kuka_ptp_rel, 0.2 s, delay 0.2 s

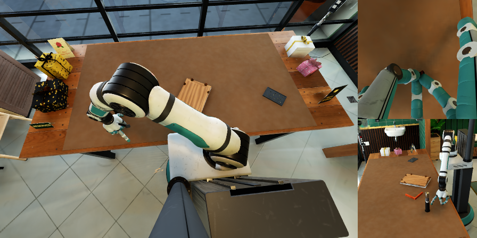R joints -66 49 92 0 39 -40, 293 529 37, 0 0 -100, -28 96 0, 2, tips 0 -7 142, 94 -30 143, 7 7 144, -7 8 144, -89 -29 145. Torso joints 675. Base. Camera -2 185 836, 38 -4 -92, -10 -100 0

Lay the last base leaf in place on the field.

PTP_REL {A1 1.61, A2 -3.06, A3 2.81, A4 0.08, A5 0.26, A6 7.32}
GRIP(0.0)
